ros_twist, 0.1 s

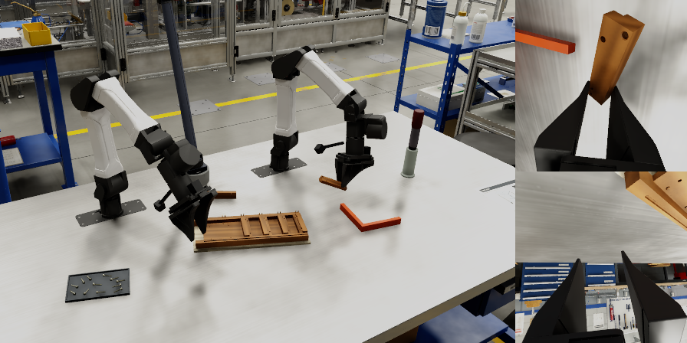R 394 -177 87, 65 24 -72, -44 89 -9, 45. L 326 354 55, 28 -14 -95, -93 20 -30, 26. Camera 1417 -640 873, -75 47 -48, 52 85 2

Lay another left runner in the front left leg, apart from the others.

right_twist: {linear: {x: 0.002, y: 0.209, z: 0.031}, angular: {x: 0.33, y: -0.44, z: 0.34}}
right_gripper: {position: 0.045}
left_twist: {linear: {x: 0.014, y: -0.210, z: 0.028}, angular: {x: -0.86, y: 0.06, z: 0.02}}
left_gripper: {position: 0.016}
